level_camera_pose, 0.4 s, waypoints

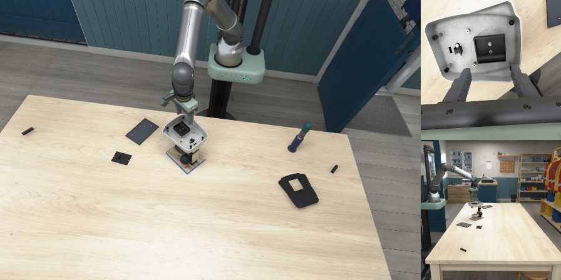R -35 765 643, 4 100 3, -69 0 72, 60. Base. Camera 1788, 8 82 57, 100 -9 0
R491691411504600503431500572060 B500500500

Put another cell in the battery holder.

B500507500
